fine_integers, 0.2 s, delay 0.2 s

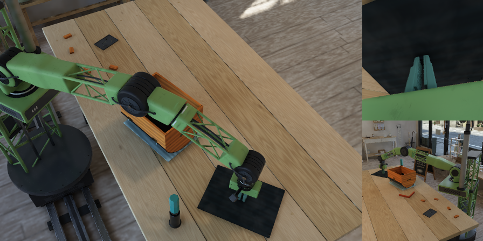R 1168 24 4, 0 0 -100, -100 -7 0, 7. Base. Camera 1313 -710 1368, -32 55 -77, 87 49 -1
116759,2444,417,23019,-21367,-16,747,0,0,0

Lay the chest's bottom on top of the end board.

116713,2517,1603,23010,-21352,-7,0,-1,0,1
